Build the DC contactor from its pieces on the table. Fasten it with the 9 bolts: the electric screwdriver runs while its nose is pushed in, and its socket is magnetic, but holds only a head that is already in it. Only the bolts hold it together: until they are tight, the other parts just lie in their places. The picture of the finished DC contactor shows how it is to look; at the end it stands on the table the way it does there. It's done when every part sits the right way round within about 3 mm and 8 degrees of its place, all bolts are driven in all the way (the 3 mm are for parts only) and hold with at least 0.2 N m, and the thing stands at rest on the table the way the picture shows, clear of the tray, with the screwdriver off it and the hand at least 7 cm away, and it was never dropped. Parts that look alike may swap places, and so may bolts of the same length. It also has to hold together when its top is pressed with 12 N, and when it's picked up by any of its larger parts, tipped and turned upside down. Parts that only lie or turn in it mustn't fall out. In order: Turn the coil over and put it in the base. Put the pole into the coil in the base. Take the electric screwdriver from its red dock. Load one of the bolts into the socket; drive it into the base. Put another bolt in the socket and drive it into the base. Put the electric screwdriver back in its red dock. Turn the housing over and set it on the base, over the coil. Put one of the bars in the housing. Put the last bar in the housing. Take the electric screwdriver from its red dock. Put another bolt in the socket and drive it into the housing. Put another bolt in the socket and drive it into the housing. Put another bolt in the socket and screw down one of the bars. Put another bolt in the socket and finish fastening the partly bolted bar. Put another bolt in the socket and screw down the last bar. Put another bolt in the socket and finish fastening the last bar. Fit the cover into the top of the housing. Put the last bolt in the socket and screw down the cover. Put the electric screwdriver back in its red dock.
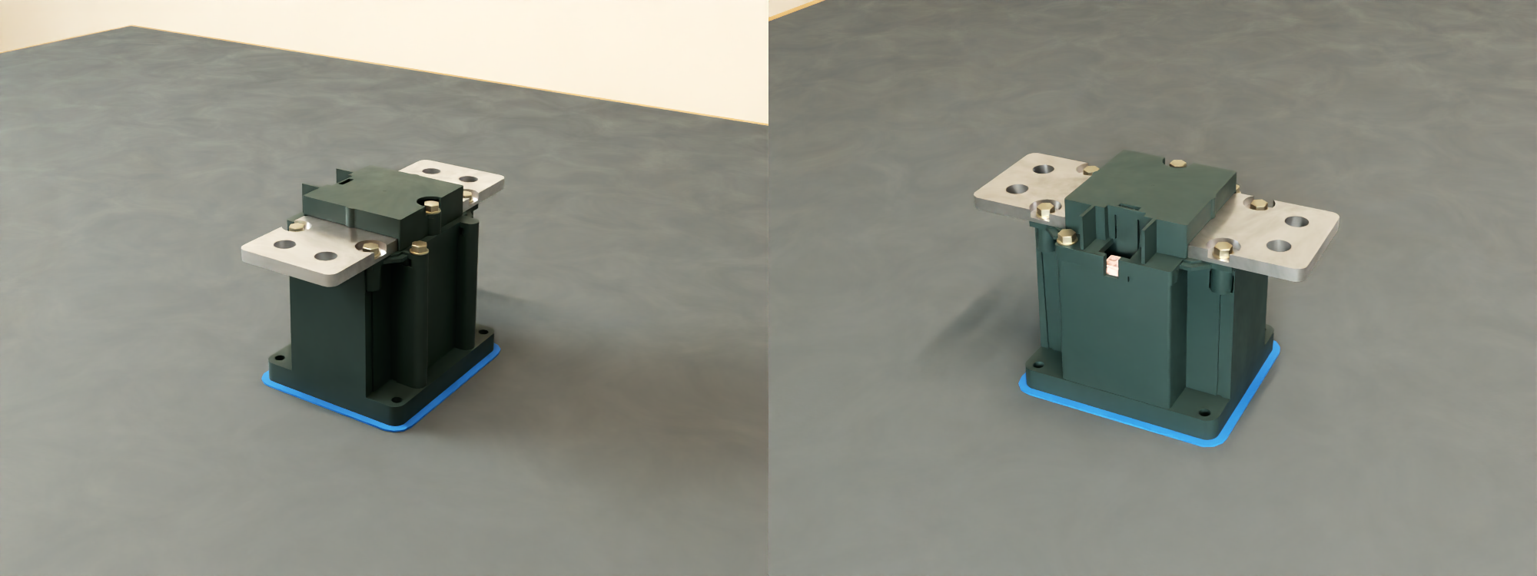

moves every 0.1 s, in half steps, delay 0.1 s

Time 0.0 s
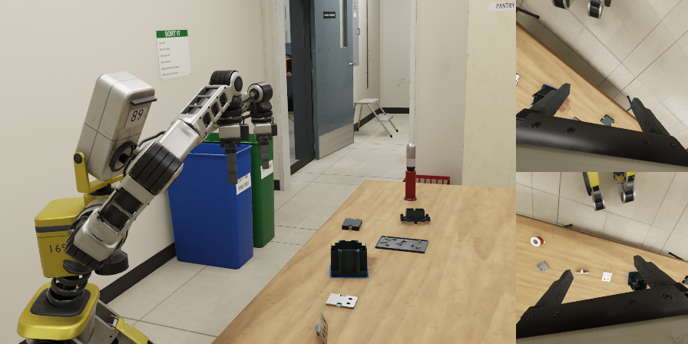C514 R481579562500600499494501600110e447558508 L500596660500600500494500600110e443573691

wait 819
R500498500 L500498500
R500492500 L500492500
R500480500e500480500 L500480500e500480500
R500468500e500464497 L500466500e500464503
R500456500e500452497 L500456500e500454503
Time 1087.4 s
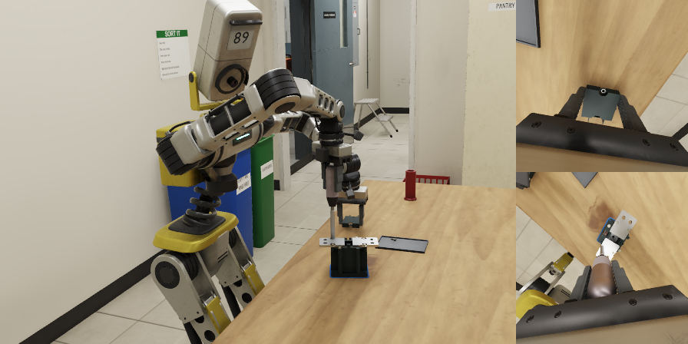C514 R546605612499600500558500418035e509529554 L571658686504599510407500537059e537575738

R486460491 L489452440500496500500
R471466480 L481452417499494501500e540524466
R451474467 L480456401499492501500
R431480454 L481458399499492501500
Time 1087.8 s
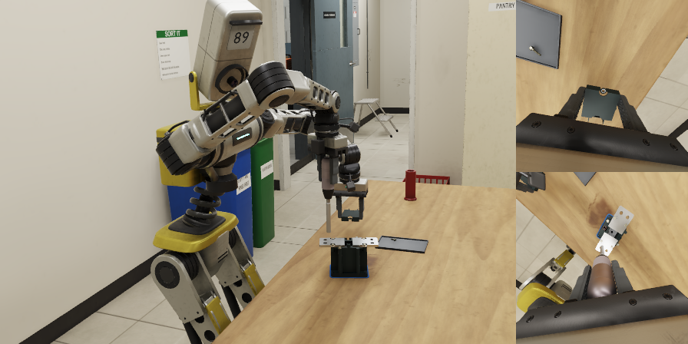C514 R542598609500600500558500418035e506525551 L569648672503600509406500534059e541577734

R423486448 L479462397499492501500
R422490447e443480441 L479466397500490500500
R430492453 L479470397500490500500
R441496459 L479472394499492501500
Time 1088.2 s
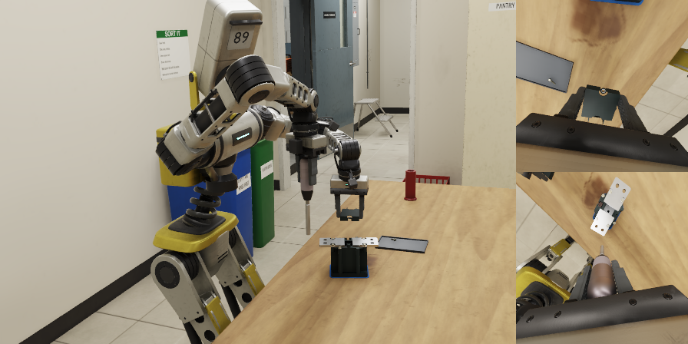C514 R526596598500600500558500418035e495521538 L564640650502600509404499527059e554586719

R457498471 L478474393499492501500e547512395
R473498482 L479476391499492501500e546484393
R486496491 L481478393499492501500e540470393
L481482393499490501500e529466392
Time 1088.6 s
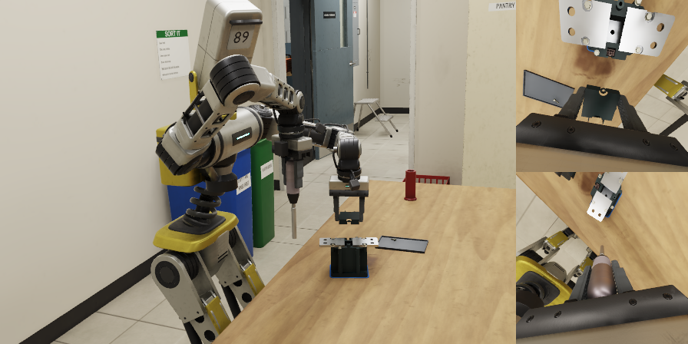C514 R517595592499600500558500418035e487520531 L560634627500600509402498522059e564588696

L481488396499492501500
R500500500 L482492403499494501500
L484504423499496501500
L488516446
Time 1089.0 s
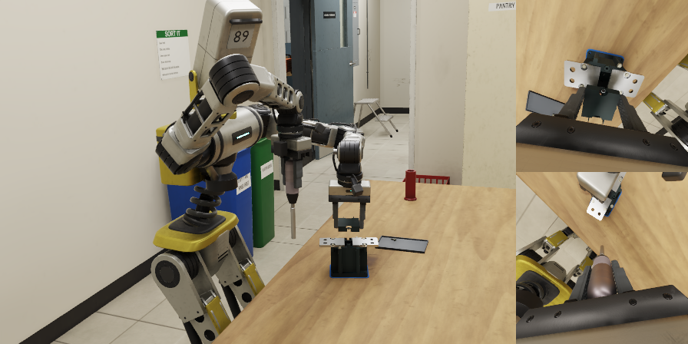C514 R517595592499600500558500418035e486520530 L556632605498600509401497516059e568584674

L494524470
L498526489
L501518499
L500508503
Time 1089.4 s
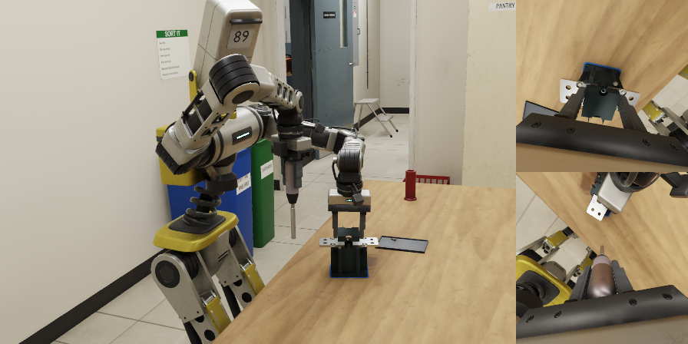C514 R517595592499600500558500418035e486520530 L555637600498600508401497515059e567586666

L499502501500498500500
hold
L500500500
hold
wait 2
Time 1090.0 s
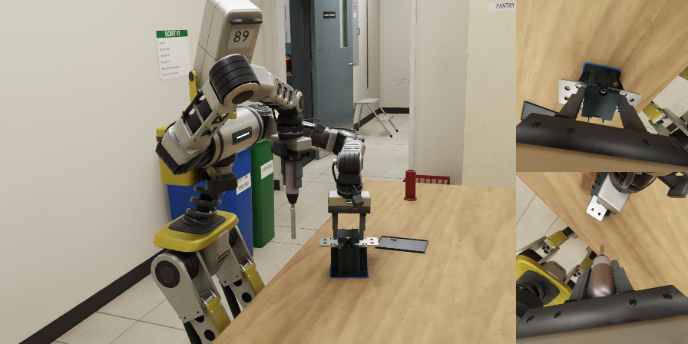C514 R517595592499600500558500418035e486520530 L555637600498600508401497515059e567586666

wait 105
L500502500
L500504500
L500504500
L500504500
hold
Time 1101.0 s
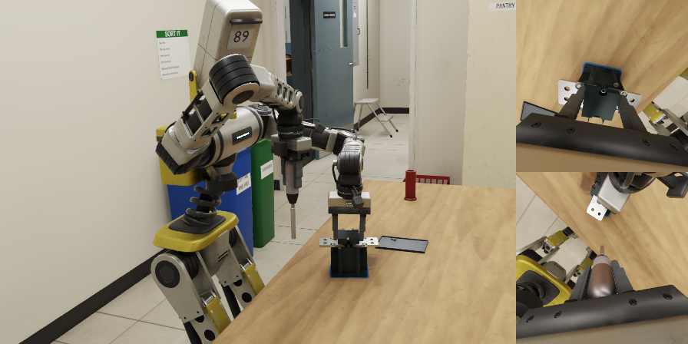C514 R517595592499600500558500418035e486520530 L555638600498600508401497515059e567586666

L500502500
L500502500
hold
L500502500
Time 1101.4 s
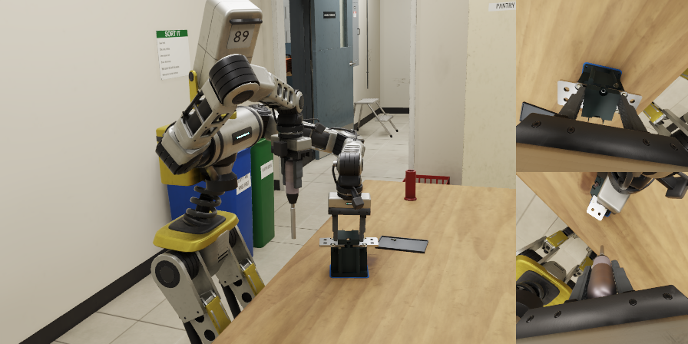C514 R517595592499600500558500418035e486520530 L555638600498600508401497515059e566587666

L500502500
hold
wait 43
L500502500
L500506500
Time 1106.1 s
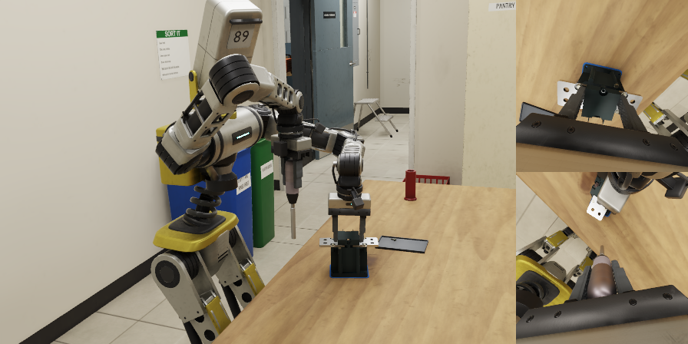C514 R517595592499600500558501418035e486520530 L555639600498600508401497515059e566587666

L501506501
L500502503
L501500504497500500500
L500502503
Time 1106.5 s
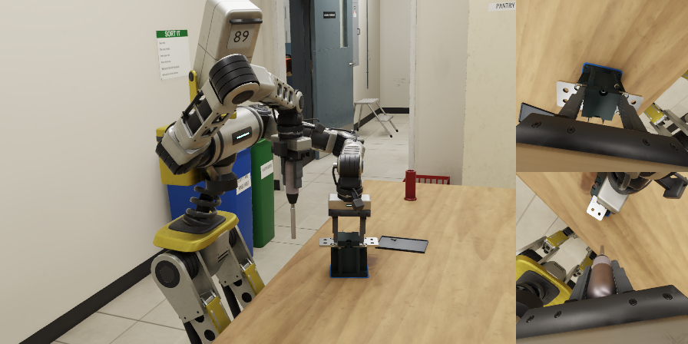C514 R517595592499600500558501418035e486520530 L555639600498600508401497515059e566587667

L500502503496500501500
L499502501494500500500
L500502500494500500500
L500502500496500501500
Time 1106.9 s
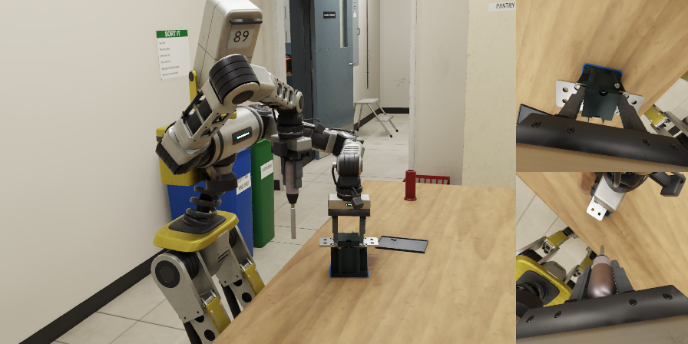C514 R517595592499600500558501418035e486520530 L555640600499600504401498515059e566588669

L500504500496500501500
L500504500
hold
L500502500
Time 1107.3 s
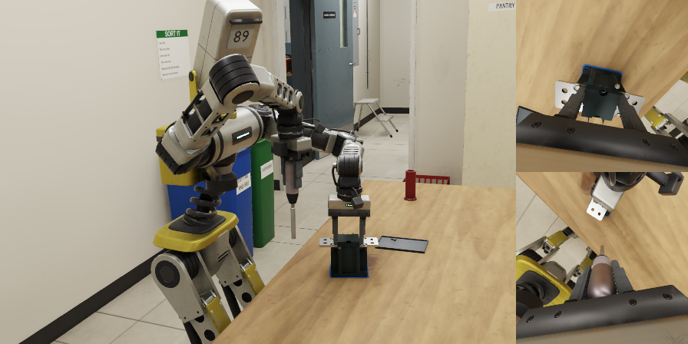C514 R517595592499600500558500418035e486520530 L555641600498600501401498515059e566588671

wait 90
L500502500499500501514
L500502500499500501510
L500502500500500500500
hold
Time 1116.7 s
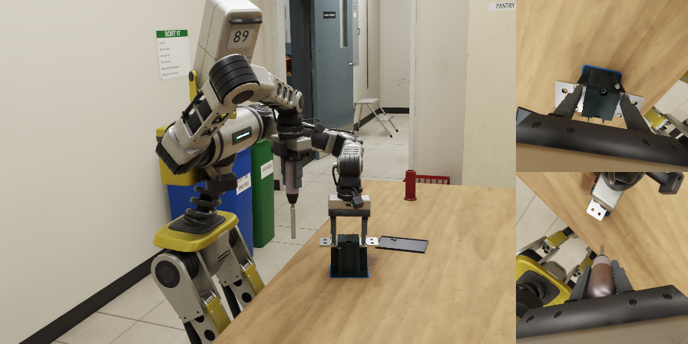C514 R517595592499600500558500418035e486520530 L555641600497600501401497515069e566589671

L500500500
L500490500
L500478500
L507470507
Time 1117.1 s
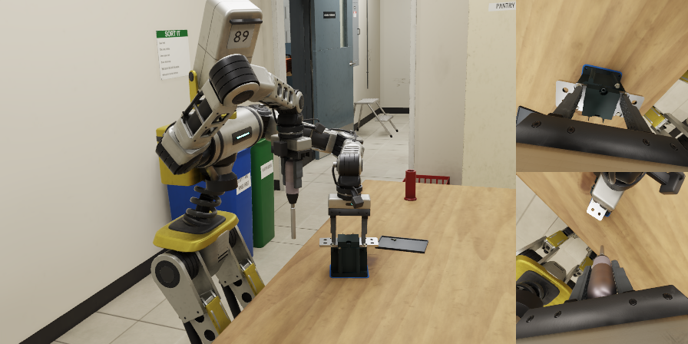C514 R517595592499600500558501418035e486520530 L555639600498600501401498515069e566588671

L515470519501498501500
L534480540504490502500
L552494560507480502460
L566508575510472502460
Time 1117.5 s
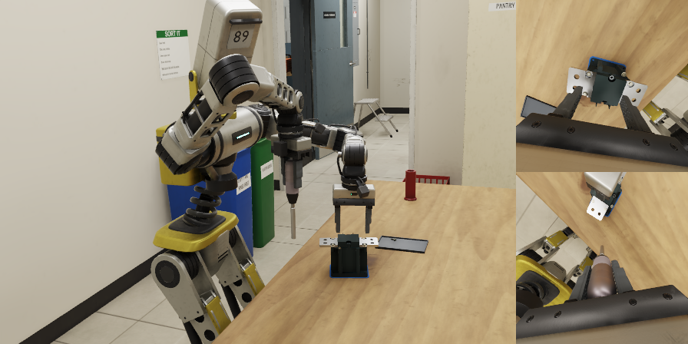C514 R517595592499600500558501418035e486520530 L560634606497600503401497510068e568585675

L568516581511468503460
L570522582511466503482
L574526584511466501500
L574532584511468501500
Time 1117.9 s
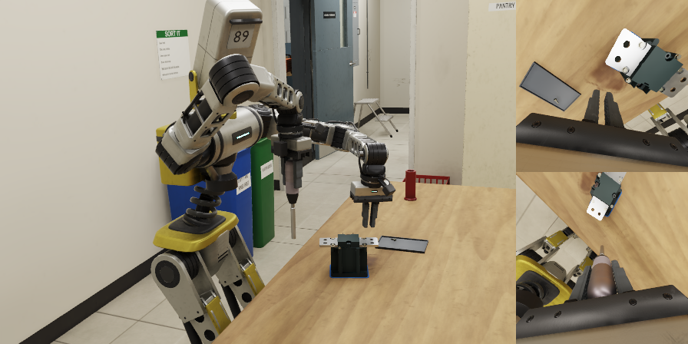C514 R517595592499600500558501418035e486520530 L575638624493599509401495486011e567584688

L570536582513468499500
L567538582513468499500
L566540581513468499500
L557542575513472499500
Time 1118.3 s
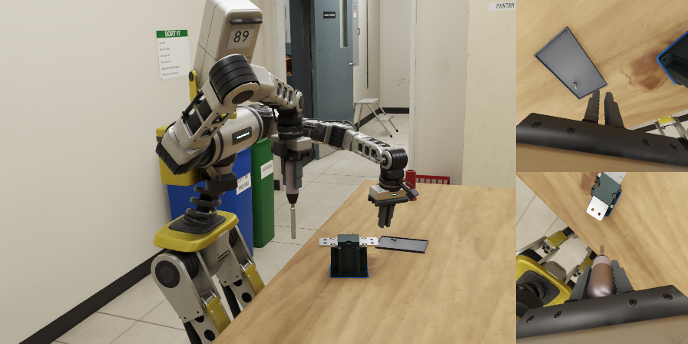C514 R517595592499600500558501418035e486520530 L590646642490598516408497462011e565584697

L547544563510478499500
L531542542506486497500
L514536525
L504528513
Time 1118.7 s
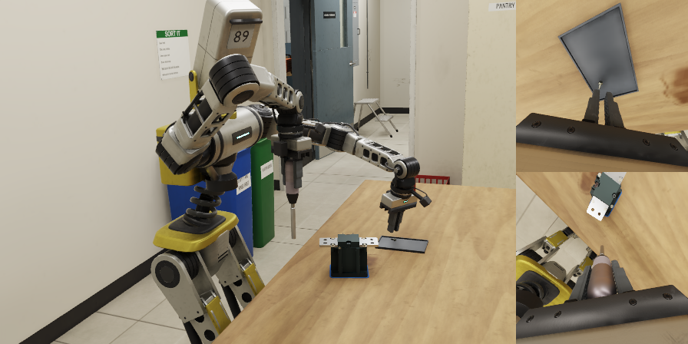C514 R517595592499600500558500418035e486520530 L599655654488597520414500449011e564586699

L500520508
L498514504
hold
hold
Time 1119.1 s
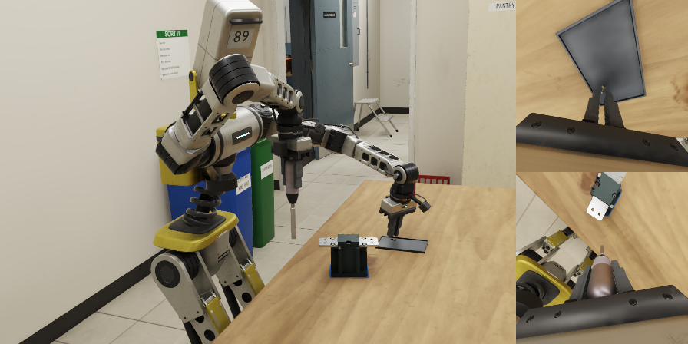C514 R517595592499600500558500418035e486520530 L599659655488597521414500449011e563588699

hold
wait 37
L500502500
L497508503500498500500
L496514504
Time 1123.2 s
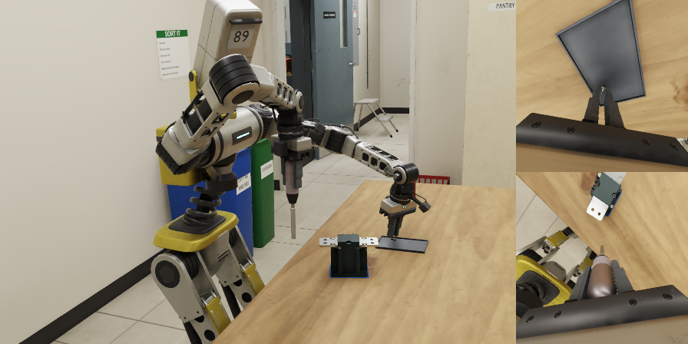C514 R517595592499600500558500418035e486520530 L599659655488597520414500449011e563588699

L497516503
L500514500
L500508500
hold
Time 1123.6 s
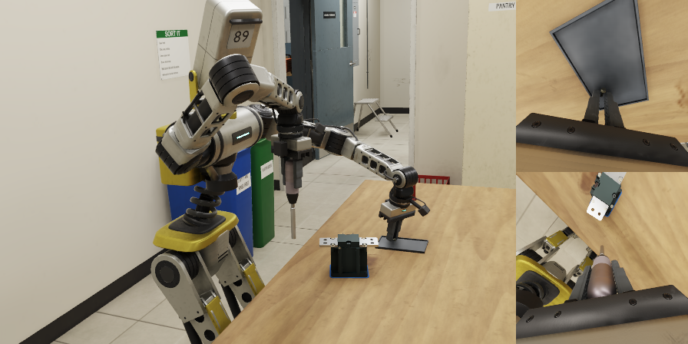C514 R517595592499600500558501418035e486520530 L598662655488597520414500448011e562589699

L499502501500500500489
hold
hold
L500500500
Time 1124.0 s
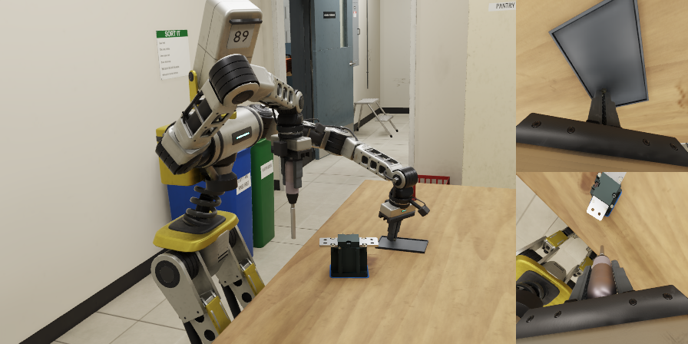C514 R517595592499600500558500418035e486520530 L598662656488597520414500448003e562589699

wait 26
L500496500
L500482500
L492466497497502503500
L473454492488512511500
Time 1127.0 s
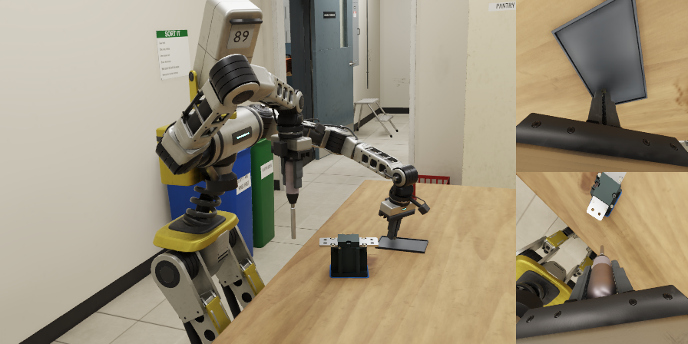C514 R517595592499600500558501418035e486520530 L598660655488597520414500449003e563589700

L458452487479522519500
L446460482469530525500
L437472479460534528500
L433478477456536526500
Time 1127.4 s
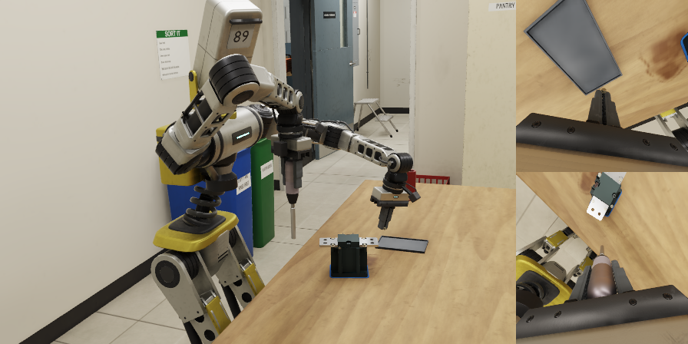C514 R517595592499600500558501418035e486520530 L588651652476597506408480466003e561586706

R501496504 L432480478454536523500
R502490511 L432480476454536521500
R510486526 L432482476451534518500
R521484546 L432486476450532516500
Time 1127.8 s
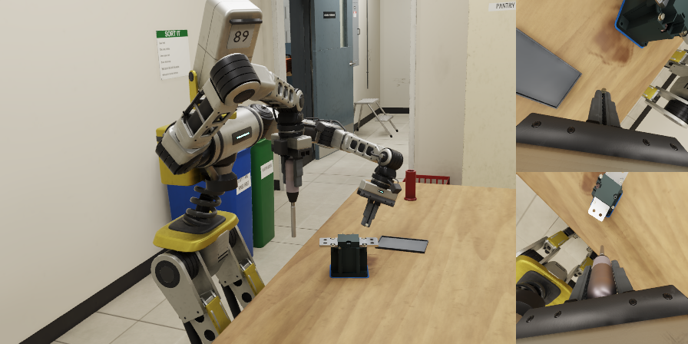C514 R518594594499600500558500418035e487520531 L574646647460590483409459502003e556586714

R528488566 L432486476447530513500
R534492582e547490576 L433486474444530510500
R537498588 L433486474444528507500
R538500590 L432488476445524505500e476504527
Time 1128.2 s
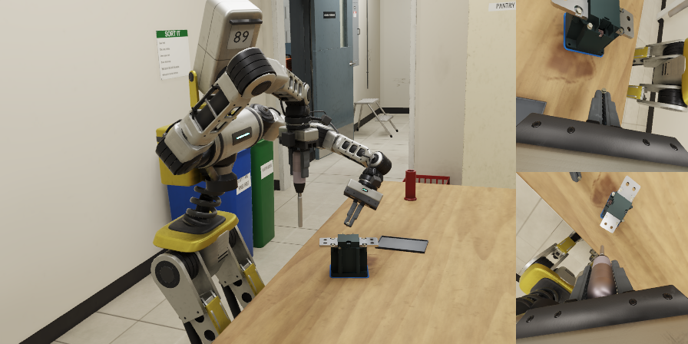C514 R524592609499600500558500418035e495518543 L559643641446574460417460539003e551588721

R536504587 L433488474443522503500
R533506578 L433488474441520500500
R527508565 L436488477442518499500
R521510546 L439492477449514498500
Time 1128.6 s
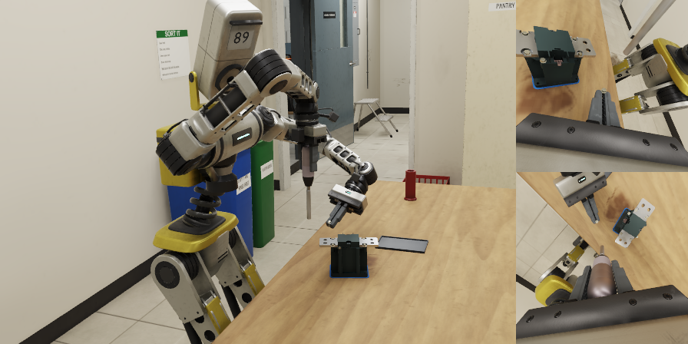C514 R532594626499600500558500418035e505519561 L545641636438553442425482564003e545590727

R513512529 L446496476460508498500
R506512513 L460500483477504499500
R503510503 L475502490490502498500
hold
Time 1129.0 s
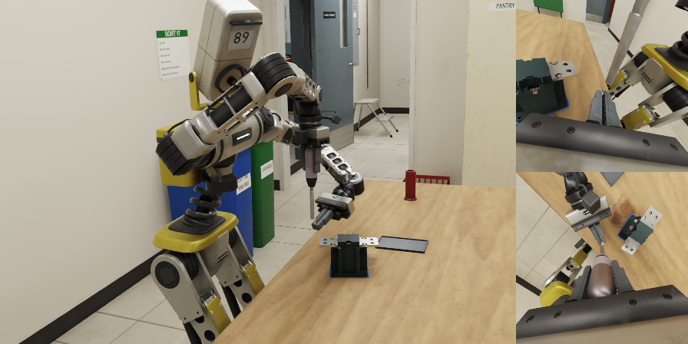C514 R534597632499600500558500418035e508522568 L535640632435539435429499570003e542593729

hold
hold
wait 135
R500500500
R500504500
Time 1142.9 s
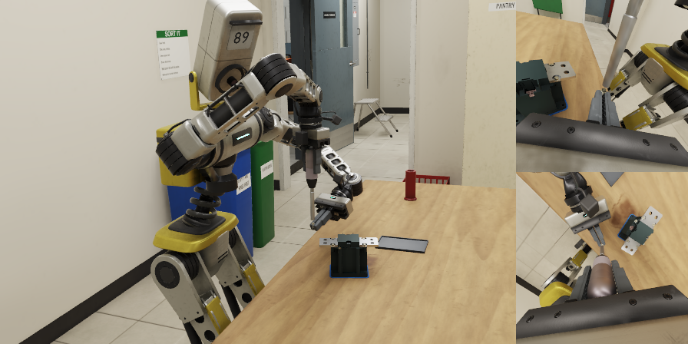C514 R534597632499600500558500418035e508522567 L534640631435539435429500570003e541593729

R501508501
R501510501
R501508501
R500508500
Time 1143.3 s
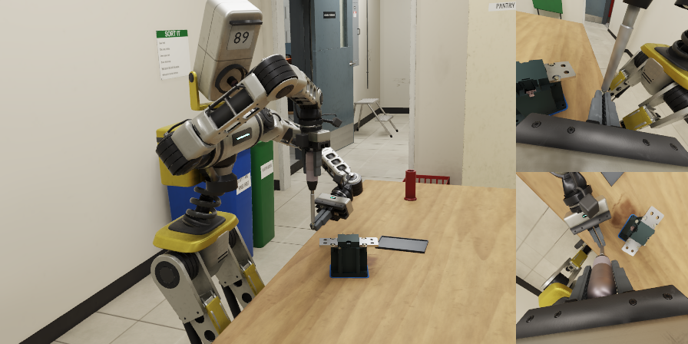C514 R534599632499600500558500418035e509523568 L534640631435539435429500570003e541593729

R500506500
R499508499
R499508499
R500510500
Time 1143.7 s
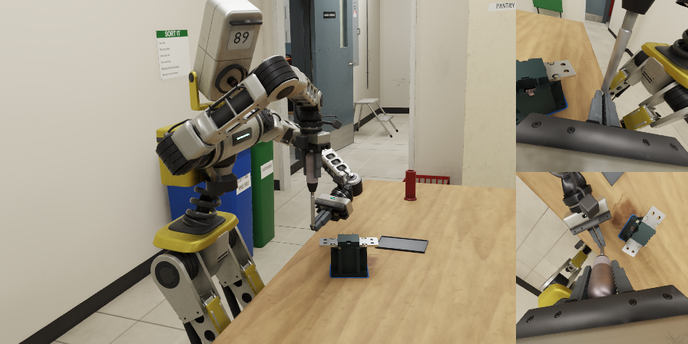C514 R534600632500600500558500418035e509523568 L534641631435540435429500570003e541593729

R500510500
R500510500
hold
L499494499
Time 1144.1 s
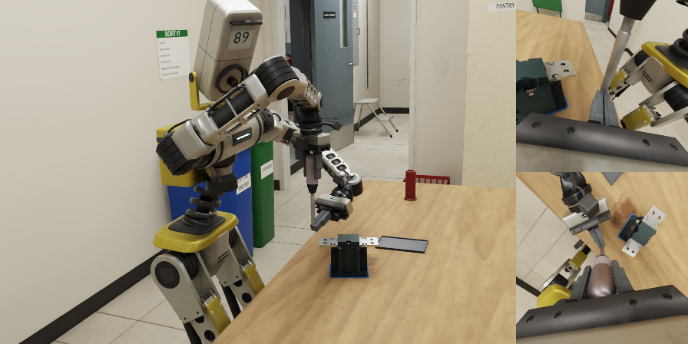C514 R534601632499600500558500418035e509524568 L534641631435540435429500571002e541593729

hold
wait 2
R500502500
R499496501
hold
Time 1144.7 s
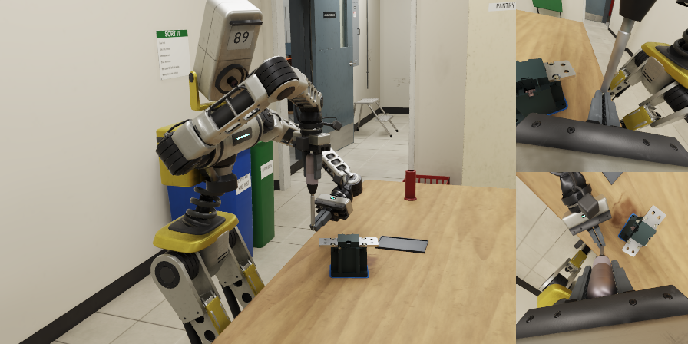C514 R534601632499600500558500418035e509524568 L534640631435540435429500571003e541593729

hold
hold
hold
R500502500
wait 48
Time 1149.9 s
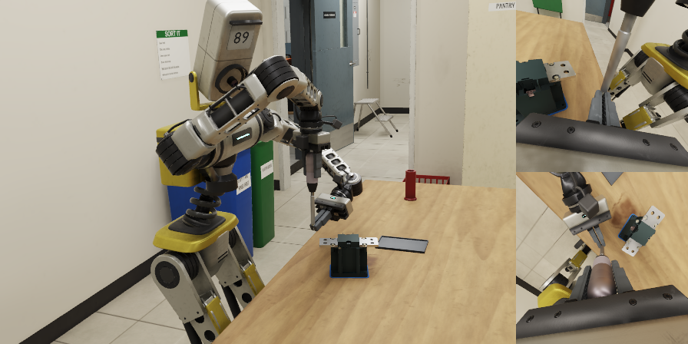C514 R534600632499600500558500418035e509523568 L534640631435539435429500570003e541593729

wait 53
R500500500
R500492500
R500488500
R500484500
R500486500
